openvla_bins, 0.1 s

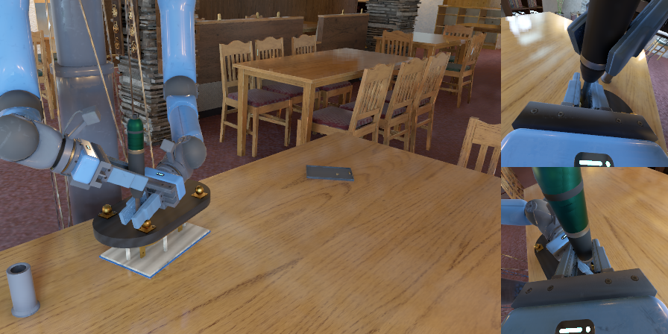R -217 21 866, 75 31 59, 46 39 -80, 30. L -230 98 880, -41 59 -69, -91 -22 35, 19. Base. Camera 573, 3 -92 -38

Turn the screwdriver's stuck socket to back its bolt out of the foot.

128 128 128 128 128 128 0 127 127 128 128 133 130 51 128 128 128
